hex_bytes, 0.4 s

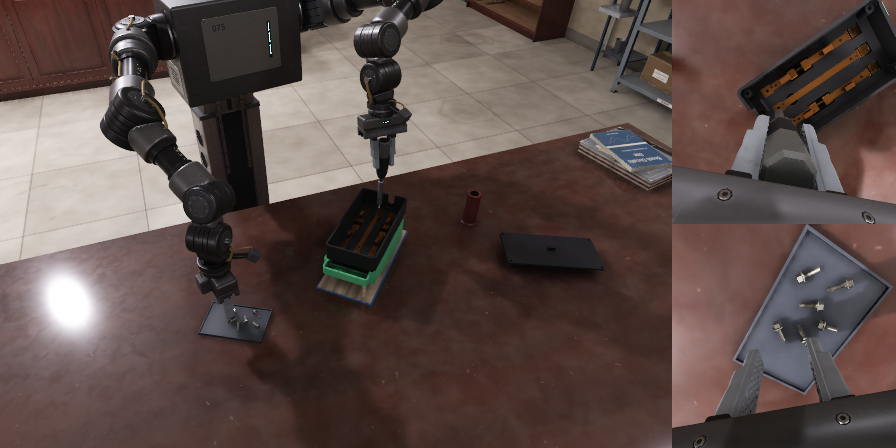R -255 880 763, 1 100 0, 56 0 -83, 42. L 117 683 1059, 7 97 -22, -94 -1 -34, 29. Base. Camera 922, 0 64 77, 100 0 0

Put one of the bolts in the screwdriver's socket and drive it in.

8008008008008008009F481D7FD83E800800800FFF800800800
